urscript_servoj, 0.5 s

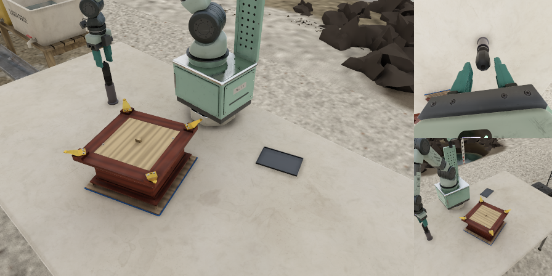R joints 61 31 8 117 -8 33 -153, 241 -380 959, 0 0 -100, -97 -25 0, 46. Camera 862 762 1583, -56 -52 -64, -68 73 0
servoj([1.0720, 0.5396, 0.1326, 2.0368, -0.1316, 0.5735, -2.6769])
rq_move(129)

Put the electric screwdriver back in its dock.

servoj([1.0901, 0.4698, 0.1518, 2.0180, -0.1163, 0.6637, -2.6917])
